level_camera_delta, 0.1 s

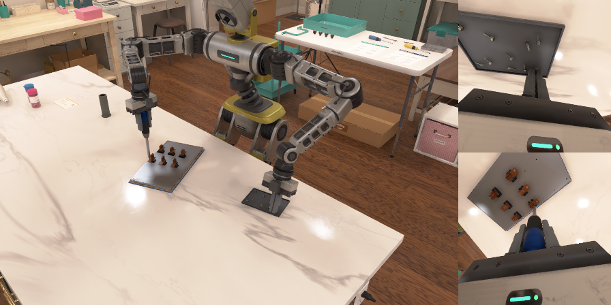R -330 746 1344, 1 100 -1, -71 0 -71, 31. L 152 905 1037, -19 95 -24, 79 0 -61, 2. Base. Camera 1683, 0 54 84, 100 0 0

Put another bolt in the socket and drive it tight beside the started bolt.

R500500498500500500469 L501502500500500500498 B500500500
